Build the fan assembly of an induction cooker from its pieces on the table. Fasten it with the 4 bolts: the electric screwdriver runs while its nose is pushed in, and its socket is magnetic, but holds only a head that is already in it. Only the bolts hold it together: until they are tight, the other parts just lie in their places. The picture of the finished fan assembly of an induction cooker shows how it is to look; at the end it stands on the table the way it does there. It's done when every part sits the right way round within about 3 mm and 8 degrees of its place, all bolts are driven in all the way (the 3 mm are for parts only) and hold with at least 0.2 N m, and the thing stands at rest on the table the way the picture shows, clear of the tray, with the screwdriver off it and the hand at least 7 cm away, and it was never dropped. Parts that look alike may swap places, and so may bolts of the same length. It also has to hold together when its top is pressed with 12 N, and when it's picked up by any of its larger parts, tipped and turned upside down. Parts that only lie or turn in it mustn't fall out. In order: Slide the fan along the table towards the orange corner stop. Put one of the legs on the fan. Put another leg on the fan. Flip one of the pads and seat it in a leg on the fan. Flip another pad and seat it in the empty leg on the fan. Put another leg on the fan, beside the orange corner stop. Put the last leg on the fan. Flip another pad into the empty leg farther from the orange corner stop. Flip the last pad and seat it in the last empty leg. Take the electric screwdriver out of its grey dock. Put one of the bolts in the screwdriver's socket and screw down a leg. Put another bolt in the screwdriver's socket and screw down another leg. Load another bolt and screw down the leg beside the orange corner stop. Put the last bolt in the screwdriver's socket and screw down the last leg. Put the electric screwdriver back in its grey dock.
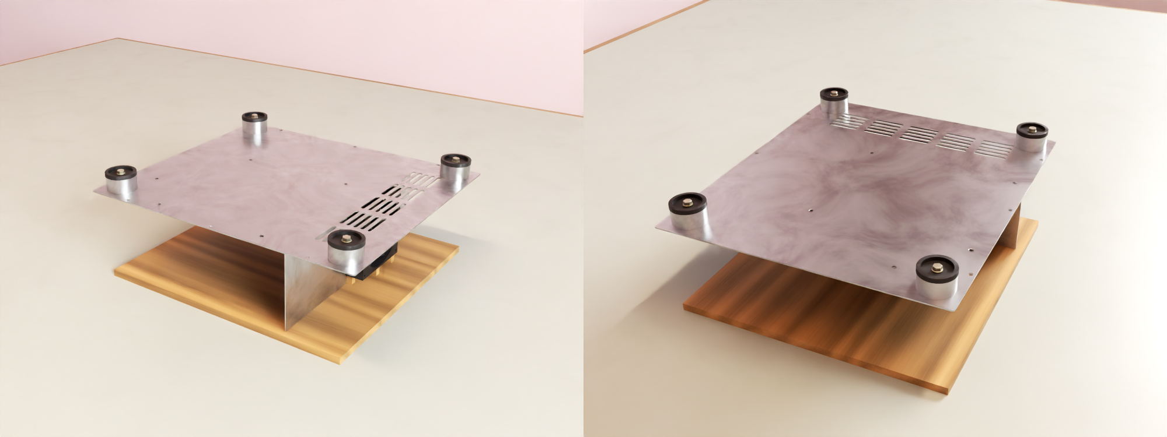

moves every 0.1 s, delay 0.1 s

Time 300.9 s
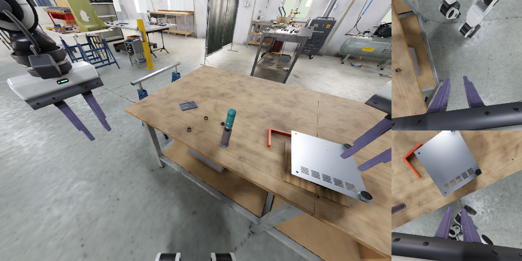C545 R594566288500600500537500407024e637528233 L430566311500600500439500421036e378505257 E500545

R498500502 L497500498 B550497425
R498500503500499500500 L496499498501499500500 B548497428
R498500504 L497499497500498500500 B545497432
R498500504500499500500 L497500496500498500500 B542497436
R497500504500498500500 L495500495 B539498440
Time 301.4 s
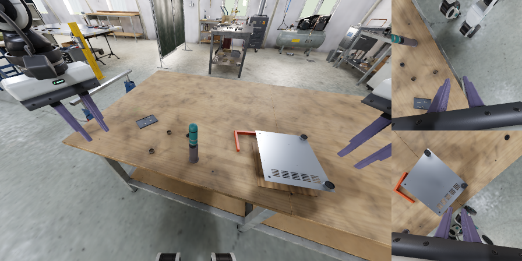C545 R593566289500600500539500408024e636527235 L429566310500600500440500420036e377506256 E500545

R495500505500498500500 L494500495501498500500 B536498445
R494500506500498500500 L493500495 B533498450
R494500507500498500500e498493507 L493500494500498500500 B530499456
R494500508500497500500 L493499493500498500500 B526500462
R492499508500497500500 L491500493500497500500 B521500468
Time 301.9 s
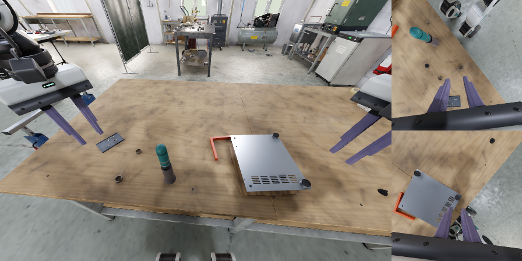C545 R590566293500600500542500409024e635525239 L426566307500600500443500418036e374508252 E500545

R492500507500498500500 L491500493500497500500 B517499474
R493500507500498500500 L492499492500497500500 B512499480
R493500508500497500500 L492500492500497500500 B508500487
R491499508501497500500 L490500491500497500500 B504500494
R490499508501497500500 L489500491500497500500
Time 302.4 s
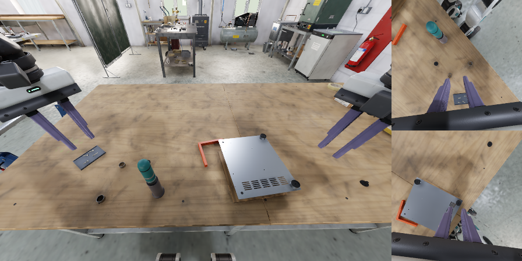C545 R586567297500600499547499412024e633523244 L421567303500600500447500415036e371511247 E500545

R492500507500497500500 L492500493500498500500
R495500505 L495500496500499500500
L498500498
hold
hold
